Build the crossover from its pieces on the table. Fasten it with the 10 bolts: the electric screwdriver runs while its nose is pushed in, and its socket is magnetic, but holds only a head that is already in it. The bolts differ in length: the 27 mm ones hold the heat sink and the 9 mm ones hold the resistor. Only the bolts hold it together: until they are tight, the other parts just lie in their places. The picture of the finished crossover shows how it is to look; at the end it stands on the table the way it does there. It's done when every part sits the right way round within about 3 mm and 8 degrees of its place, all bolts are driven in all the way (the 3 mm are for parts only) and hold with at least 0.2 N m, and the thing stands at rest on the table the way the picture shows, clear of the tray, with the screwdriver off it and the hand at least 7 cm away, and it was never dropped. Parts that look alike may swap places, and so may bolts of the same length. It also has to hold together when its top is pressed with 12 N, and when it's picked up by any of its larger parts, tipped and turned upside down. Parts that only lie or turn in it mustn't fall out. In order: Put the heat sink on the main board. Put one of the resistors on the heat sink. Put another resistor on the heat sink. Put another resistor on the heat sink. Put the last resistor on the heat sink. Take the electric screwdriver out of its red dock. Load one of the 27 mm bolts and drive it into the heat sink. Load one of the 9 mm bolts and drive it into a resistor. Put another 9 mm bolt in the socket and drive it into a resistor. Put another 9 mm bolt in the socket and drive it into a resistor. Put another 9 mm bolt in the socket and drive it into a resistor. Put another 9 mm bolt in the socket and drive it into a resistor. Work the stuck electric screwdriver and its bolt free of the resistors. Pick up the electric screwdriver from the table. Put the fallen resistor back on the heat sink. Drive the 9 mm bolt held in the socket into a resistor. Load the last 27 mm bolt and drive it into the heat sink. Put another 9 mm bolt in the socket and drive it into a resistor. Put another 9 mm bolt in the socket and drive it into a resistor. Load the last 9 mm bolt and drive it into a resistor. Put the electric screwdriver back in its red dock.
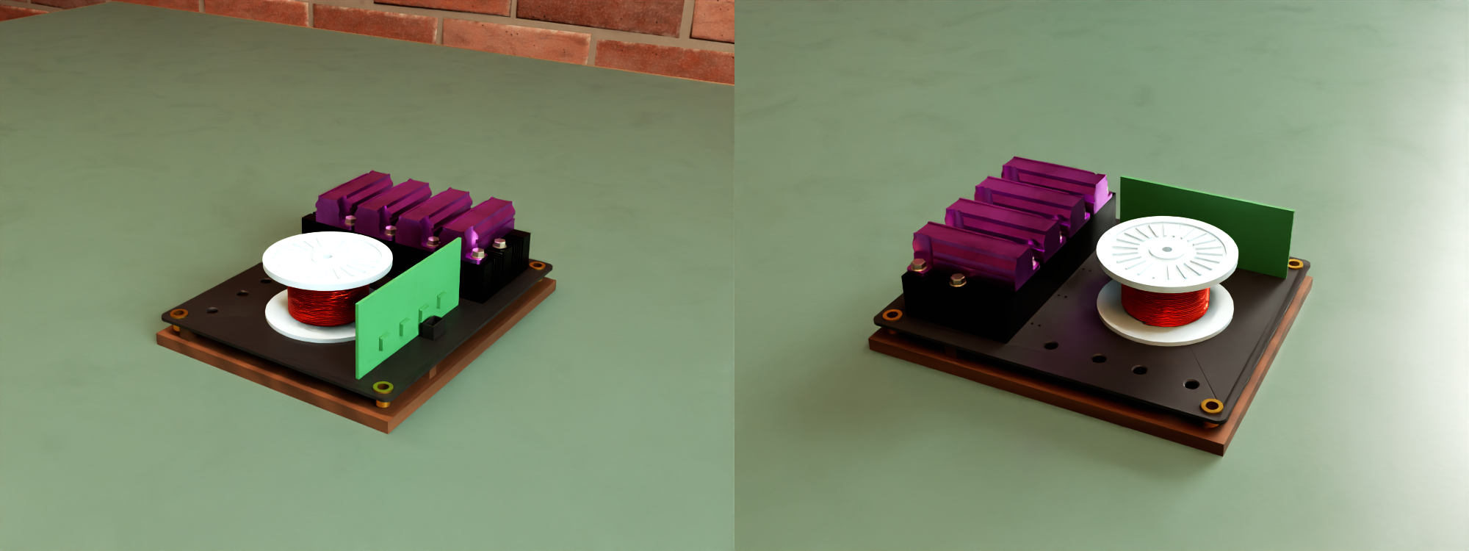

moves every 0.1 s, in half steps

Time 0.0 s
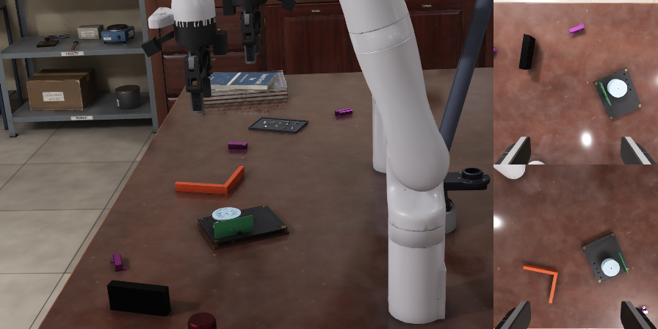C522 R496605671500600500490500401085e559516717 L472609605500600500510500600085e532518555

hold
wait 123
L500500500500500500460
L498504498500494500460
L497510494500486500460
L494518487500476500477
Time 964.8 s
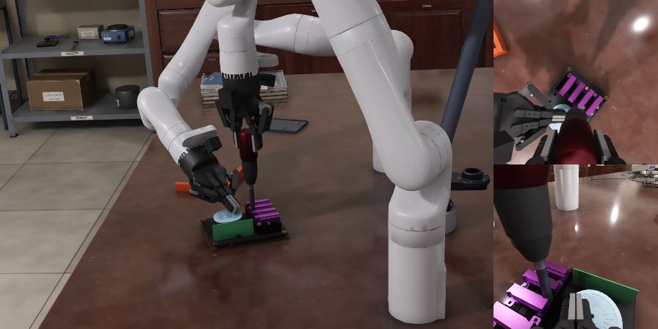C522 R481676641553549431421499438000e479599751 L491642641504600504578500438037e520525577

R500512500
R500504500
R500496500
R498490500
R498486500
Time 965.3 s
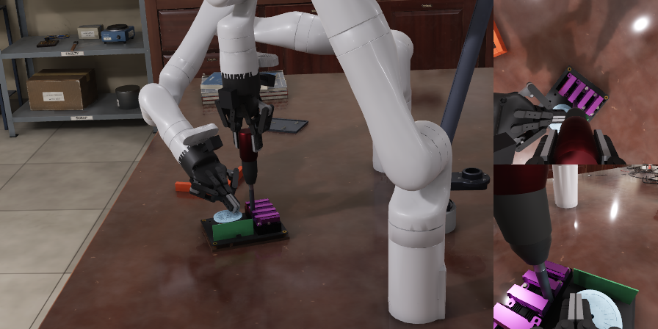C522 R481676641552551432421500439000e479596751 L491642641504600504578499438037e520525577

R500492500
R502496500
R500502500
hold
hold
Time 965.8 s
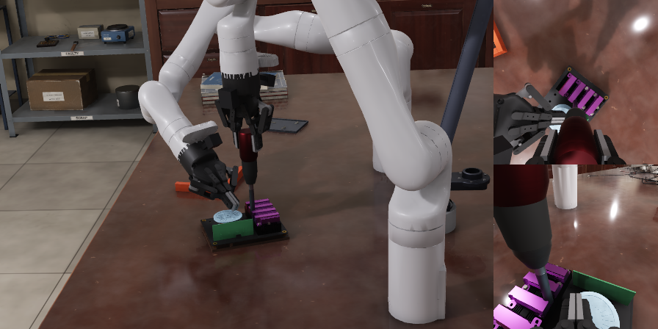C522 R481675641552551432421500439000e479595751 L491642641504600504578499438037e520525577

hold
hold
hold
hold
hold
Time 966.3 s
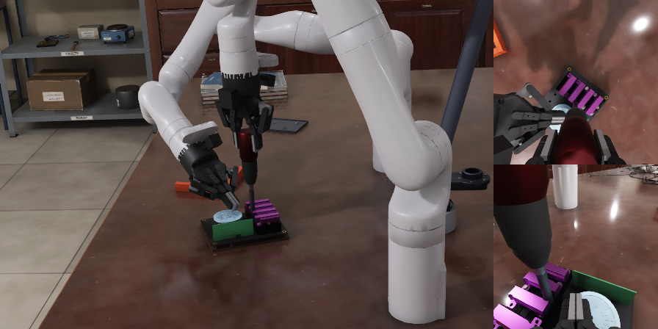C522 R481675641552551432421500439000e479595751 L491642641504600504578499438037e520525577

hold
R500498500
R498492500
R498490500
hold
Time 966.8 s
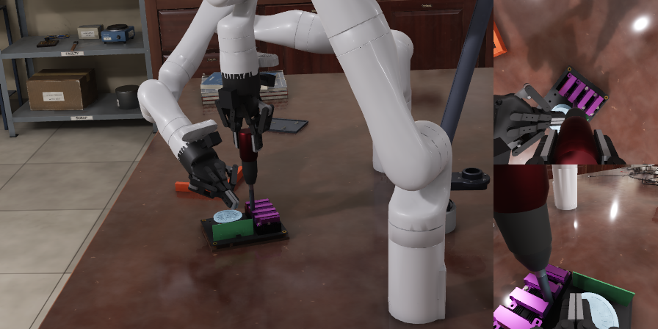C522 R481674641552551432421500439000e479595751 L491642641504600504578499438037e520525577

hold
hold
hold
hold
hold
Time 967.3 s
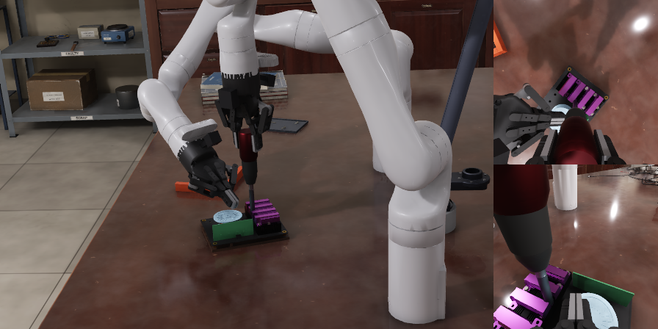C522 R481673641552551432421500439000e479595751 L491642641504600504578499438037e520525577

hold
R494500503502498502500
R487500508
R476498512505496505500
R468500517507494507500
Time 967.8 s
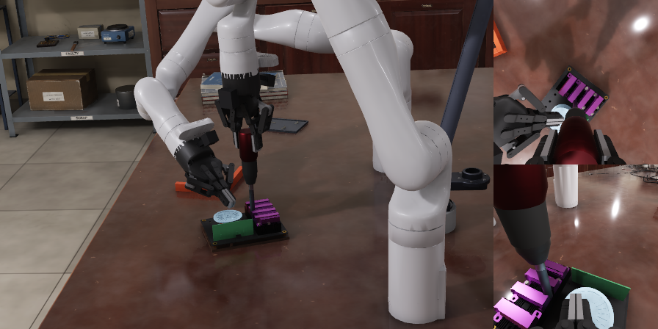C522 R478674642552554434422500438000e479594750 L491642641504600504578499438037e520525577

R460496518509490509500
R457502521511490508500
R460504518511490508500
R468510517509492507500
R477518512507494505500
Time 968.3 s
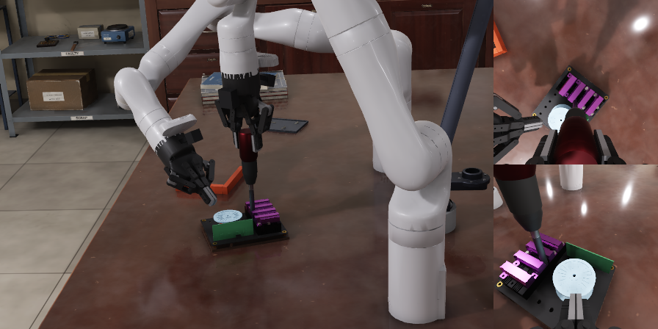C522 R468674647553563443427500432000e478592742 L491642641504600504578499438037e520525577

R485526506505496503500
R494530503
R496530503
R498526502
R502520500
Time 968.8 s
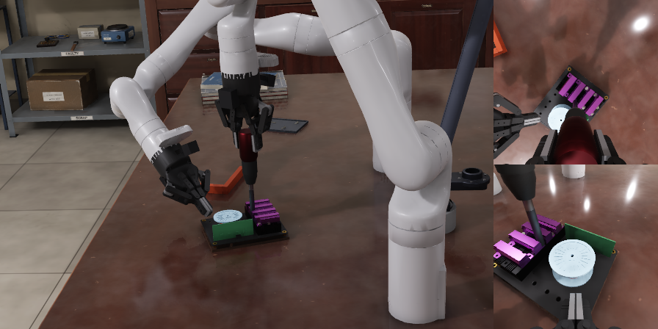C522 R466681648553564445428500430000e476596740 L491642641504600504578499438037e520525577

R500516500
R500512500
R500508500
R500500500
hold
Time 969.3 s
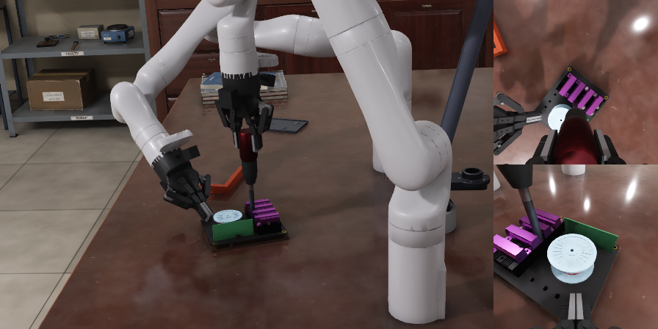C522 R466683648553564445428500430000e476597740 L491642641504600504578499438037e520525577

hold
hold
hold
hold
hold
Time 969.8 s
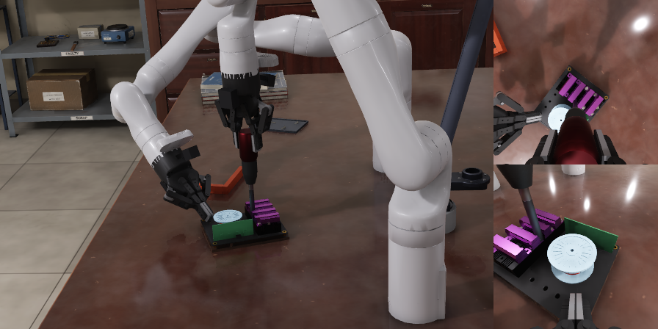C522 R466683648553564445428500430000e476597740 L491642641504600504578499438037e520525577

R500502500
R500508500
R500514500
R500520500
R500526500
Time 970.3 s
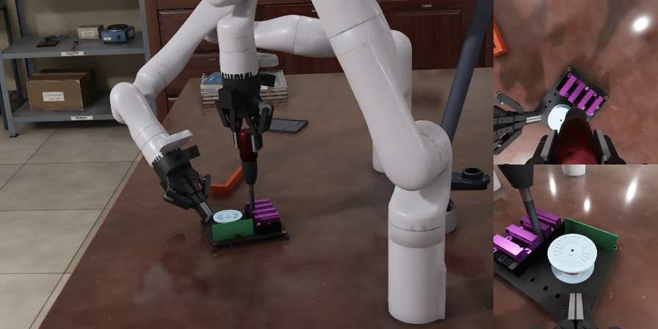C522 R466683648554564445428500430000e476598740 L491642641504600504578499438037e520525577

R500532500
R500534500
R500538500
hold
R500540500
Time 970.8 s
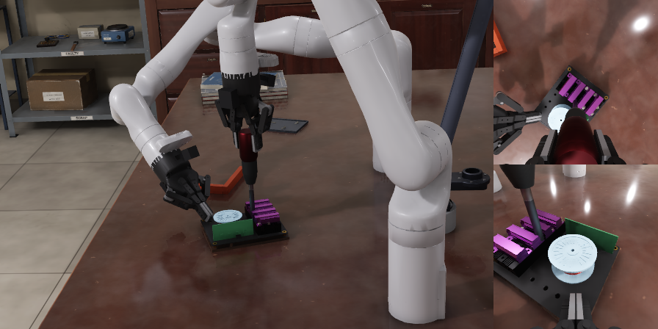C522 R466683649554563444429500430000e475599740 L491642641504600504578499438037e520525577

hold
hold
hold
hold
hold
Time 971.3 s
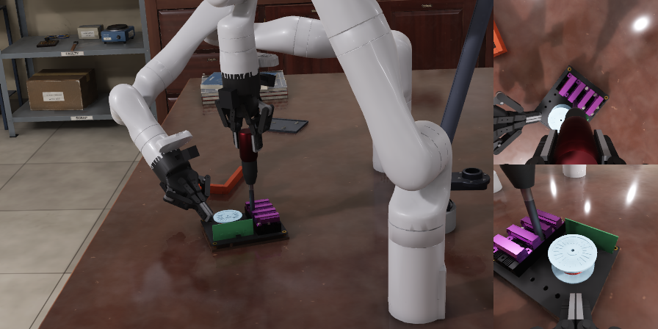C522 R466683648554563444429500430000e475599740 L491642641504600504578499438037e520525577

hold
hold
hold
hold
hold
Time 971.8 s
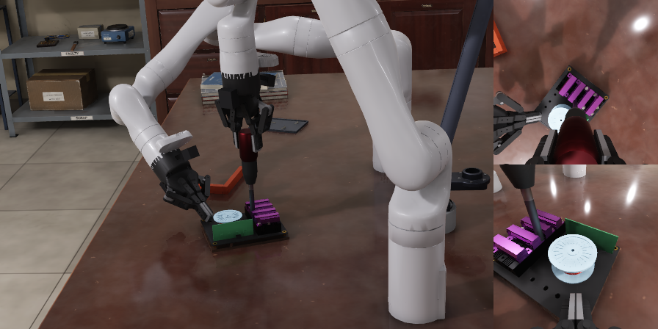C522 R466683648554563444429500430000e475599740 L491642641504600504578499438037e520525577

hold
hold
hold
hold
hold
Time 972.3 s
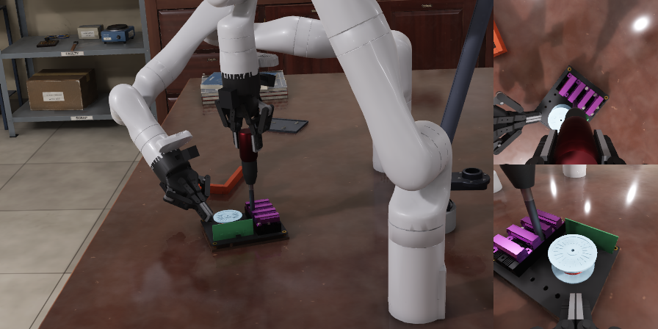C522 R466683648554563444429500430000e475599740 L491642641504600504578499438037e520525577

hold
hold
hold
hold
hold
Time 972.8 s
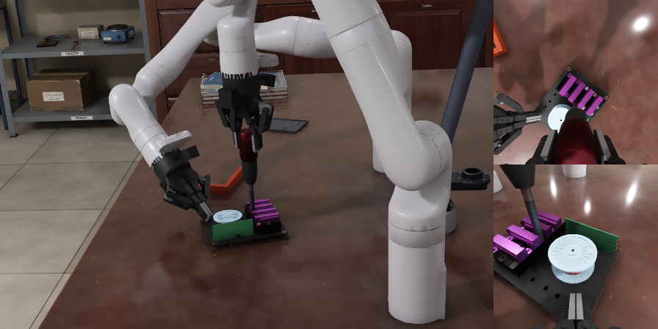C522 R466683648554563444429500430000e475599740 L491642641504600504578499438037e520525577

hold
hold
hold
hold
hold
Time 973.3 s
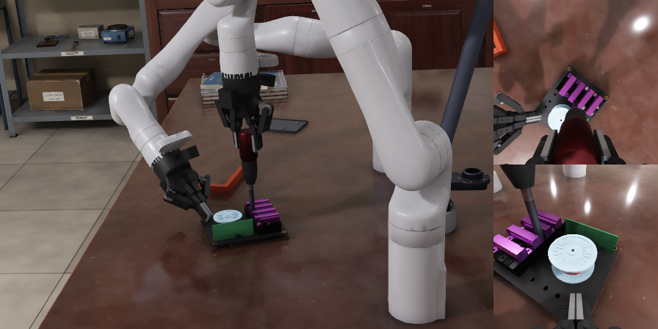C522 R466683648554563444429500430000e475599740 L491642641504600504578499438037e520525577

hold
hold
hold
hold
hold
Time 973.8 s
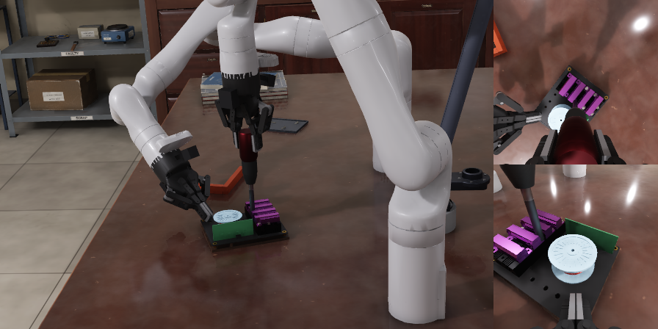C522 R466683648554563444429500430000e475599740 L491642641504600504578499438037e520525577

hold
hold
hold
hold
hold
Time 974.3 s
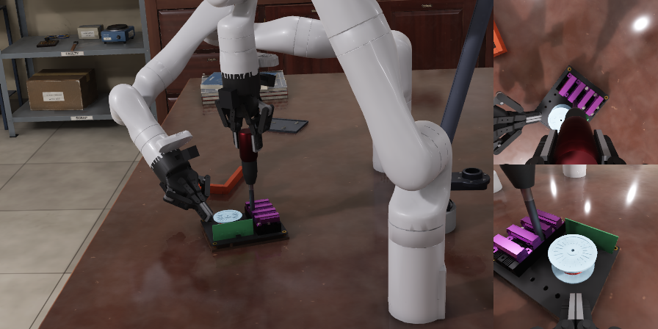C522 R466683648554563444429500430000e475599740 L491642641504600504578500438037e520525577

hold
hold
hold
hold
hold
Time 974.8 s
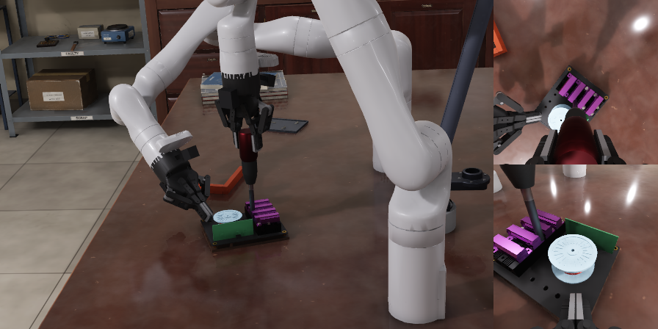C522 R466683648554563444429499430000e475599740 L491642641504600504578499438037e520525577

hold
hold
hold
hold
hold
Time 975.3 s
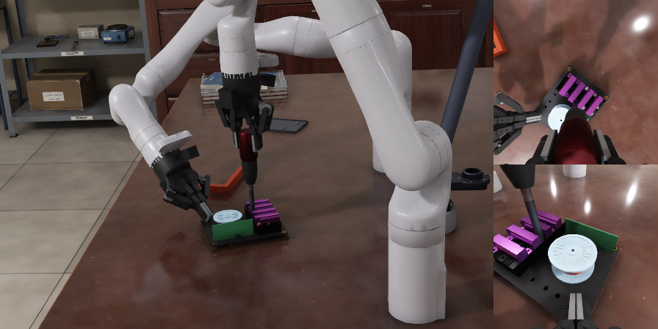C522 R466683648554563444429499430000e475599740 L491642641504600504578500438037e520525577

hold
hold
hold
hold
hold
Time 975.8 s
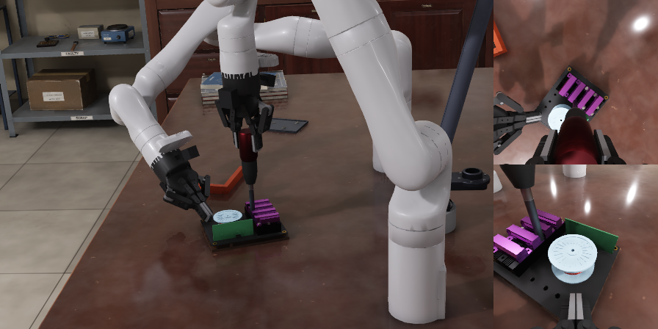C522 R466683648554563444429499430000e475599740 L491642641504600504578500438037e520525577

hold
hold
hold
hold
hold
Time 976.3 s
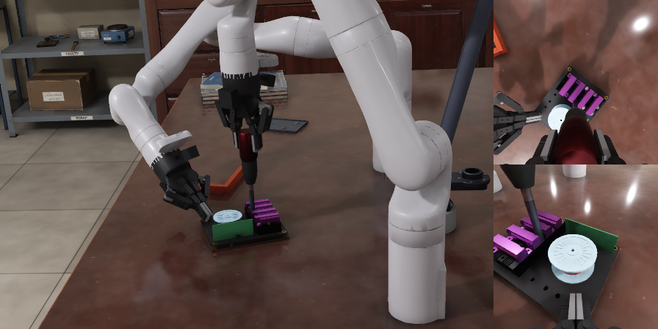C522 R466683648554563444429499430000e475599740 L491642641504600504578500438037e520525577

hold
hold
hold
hold
hold
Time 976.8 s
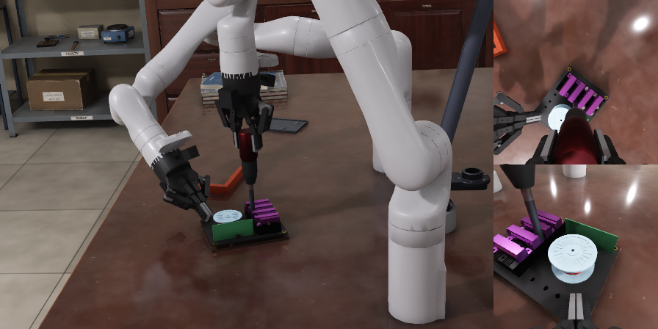C522 R466683648554563444429499430000e475599740 L491642641504600504578499438037e520525577

hold
hold
hold
hold
hold
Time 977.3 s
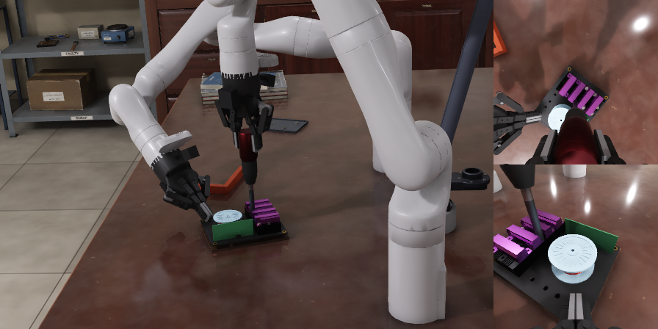C522 R466683648554563444429499430000e475599740 L491642641504600504578499438037e520525577

hold
R500542500
R500544500
R500546500
R500550502
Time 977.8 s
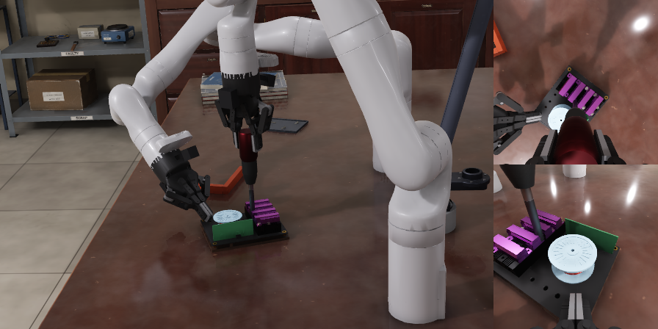C522 R466684648554563444429500430000e475599740 L491642641504600504578500438037e520525577

hold
hold
hold
hold
hold
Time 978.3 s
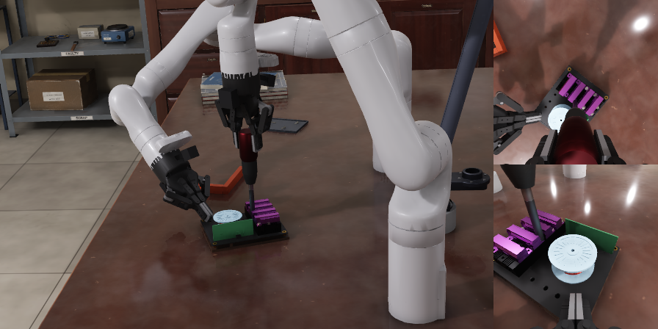C522 R466684648555562444429499430000e475600740 L491642641504600504578500438037e520525577

hold
hold
hold
hold
hold
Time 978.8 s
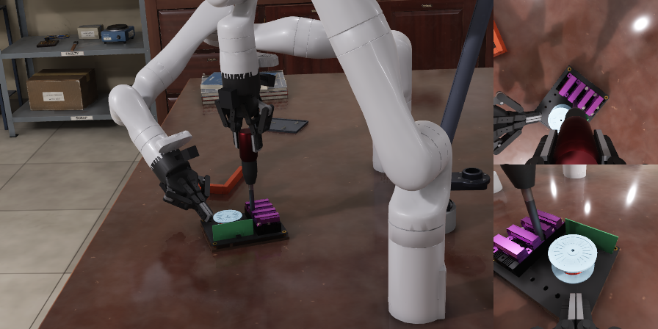C522 R466684648555562444429499430000e475600740 L491642641504600504578499438037e520525577

hold
hold
hold
hold
hold
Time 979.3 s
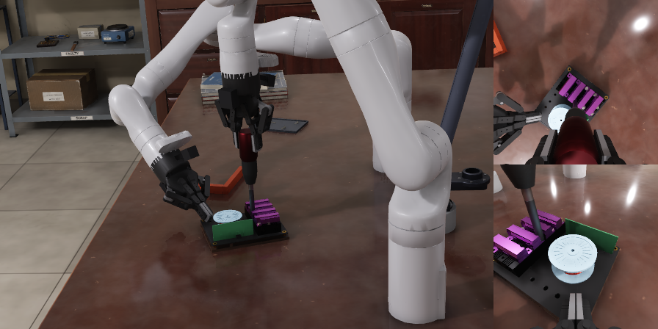C522 R466684648555562444429499430000e475600740 L491642641504600504578499438037e520525577

hold
hold
hold
hold
hold
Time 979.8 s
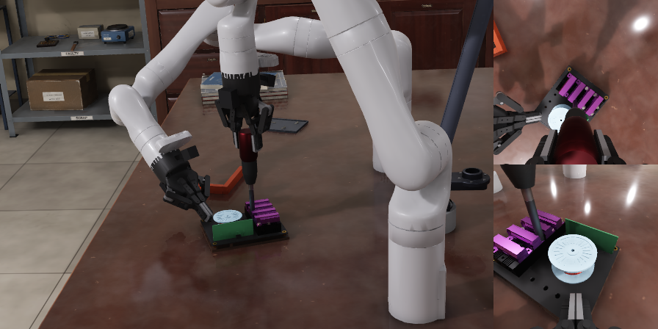C522 R466684648555562444429499430000e475600740 L491642641504600504578500438037e520525577

hold
hold
hold
hold
hold
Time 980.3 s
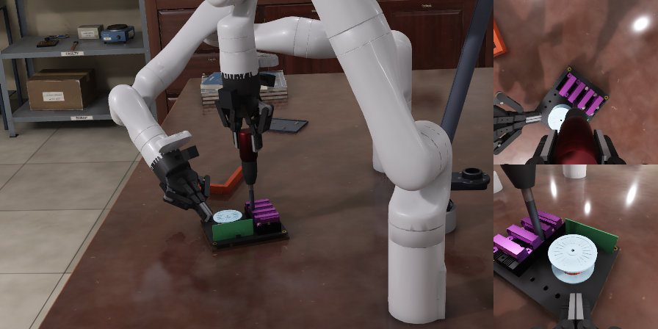C522 R466684648555562444429499430000e475600740 L491642641504600504578500438037e520525577

hold
hold
hold
hold
hold
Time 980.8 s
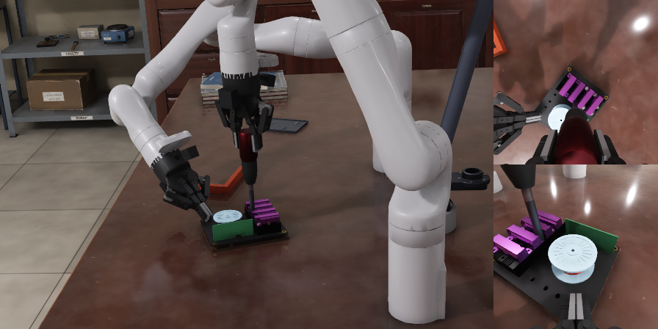C522 R466684648555562444429499430000e475600740 L491642641504600504578500438037e520525577

L502498500
L504498499502500500500
L508498499
L510496498502500502500
L514496498
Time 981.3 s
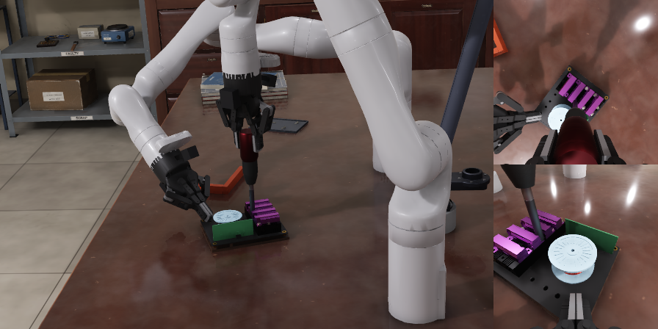C522 R466684648555562444429499430000e475600740 L491642641502600505578501438037e521524577

L514496498
L514496498
L514496500500502500500
hold
hold
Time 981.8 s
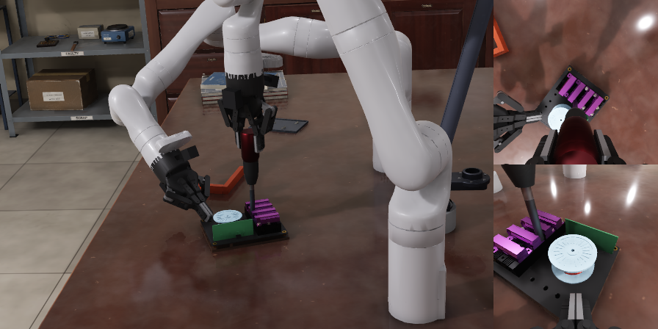C522 R466684648555562444429499430000e475600740 L492642641501600505578502438037e523524576

hold
hold
hold
L512496500
hold
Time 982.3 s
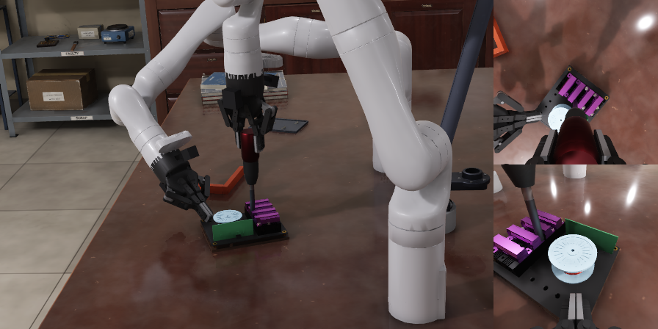C522 R466684648555562444429499430000e475600740 L492642641501600505578502438037e522524576

hold
hold
hold
hold
hold
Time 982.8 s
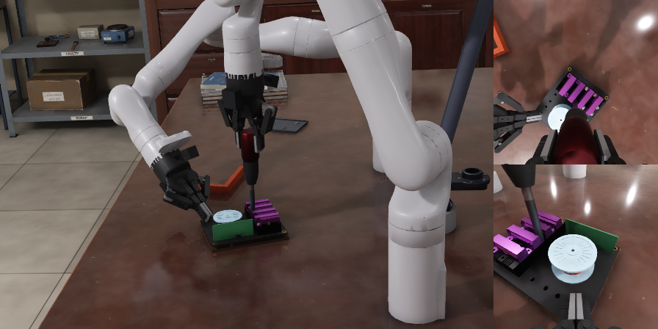C522 R466684648555562444429499430000e475600740 L492642641501600505578502438037e523524576

hold
hold
hold
hold
hold
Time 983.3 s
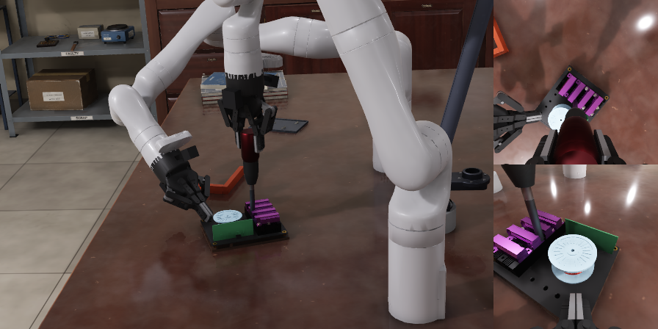C522 R466684648555562444429499430000e475600740 L492642641501600505578502438037e522524576

hold
hold
hold
hold
hold
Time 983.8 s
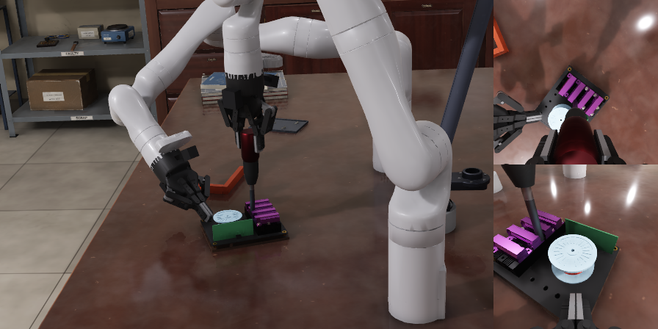C522 R466684648555562444429499430000e475600740 L492642641501600505578502438037e523524576

hold
hold
hold
hold
hold
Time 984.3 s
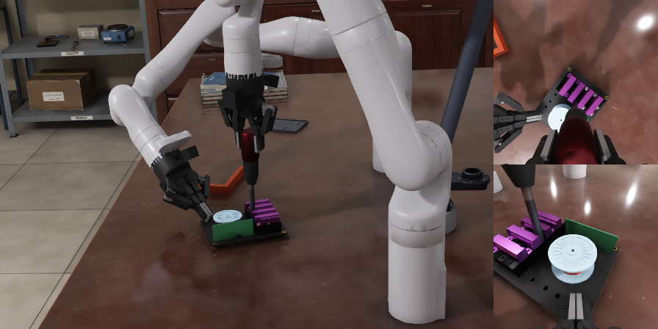C522 R466684648555562444429499430000e475600740 L492642641501600505578502438037e523524576

hold
hold
L514496500
L516496500
L520496499500500500500
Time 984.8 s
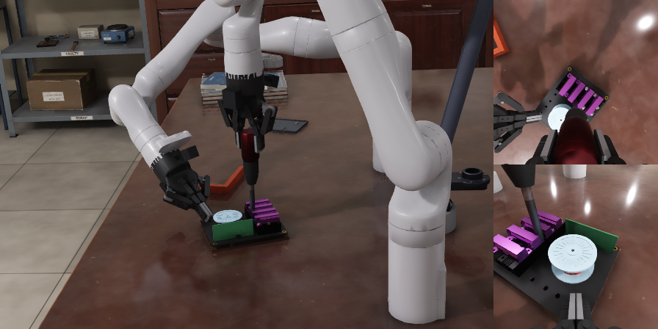C522 R466684648555562444429499430000e475600740 L492642641501600505578502438037e523524576

L522498499
L524498498500502502500
hold
hold
hold
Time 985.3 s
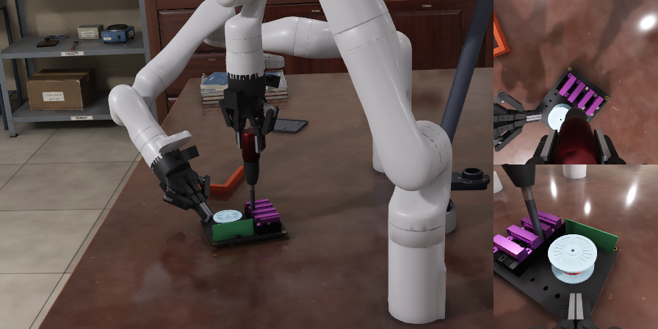C522 R466684648555562444429499430000e475600740 L492642640500600506579504439037e524523575

hold
hold
hold
hold
hold
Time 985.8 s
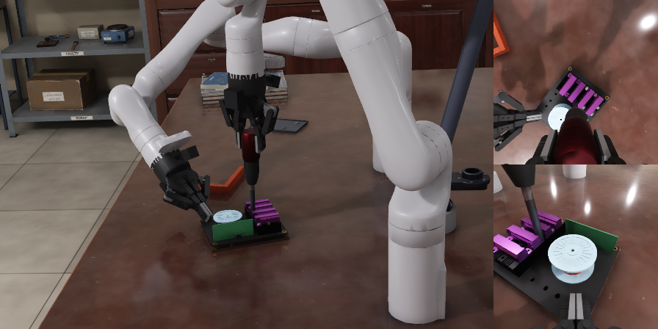C522 R466684648555562444429499430000e475600740 L492642640500600506579504439037e524523575

hold
hold
hold
hold
hold
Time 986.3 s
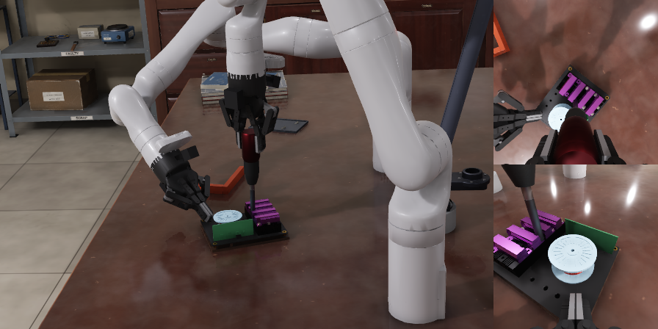C522 R466684648555562444429499430000e475600740 L492642640500600506579504439037e524523575

hold
hold
hold
hold
hold
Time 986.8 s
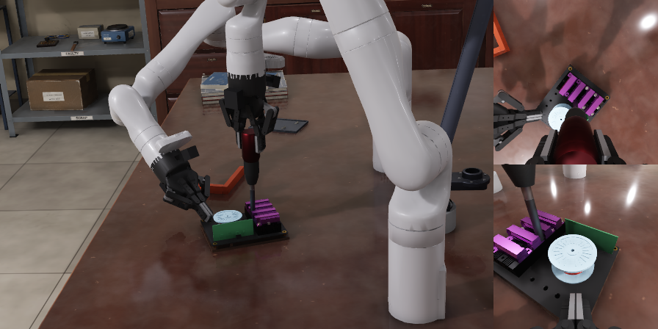C522 R466684648555562444429499430000e475600740 L492642640500600506579504439037e524523575

hold
hold
hold
hold
hold
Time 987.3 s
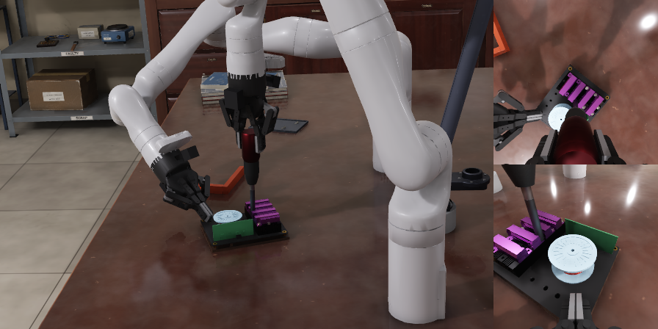C522 R466684648555562444429499430000e475600740 L492642640500600506579504439037e524523575

hold
hold
hold
hold
hold
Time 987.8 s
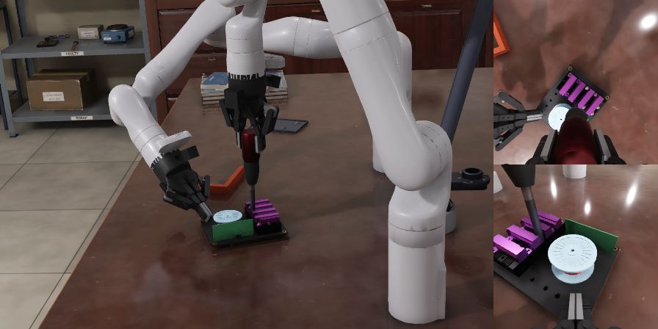C522 R466684648555562444429499430000e475600740 L492642640499600506579504439037e524523575

hold
hold
L526496498
L528496500
L530496499500502500500
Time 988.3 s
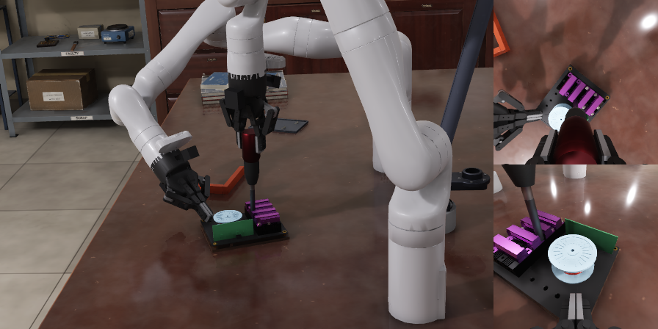C522 R466684648555562444429499430000e475600740 L492642640499600506579504439037e524523575

L530496499
hold
hold
hold
hold
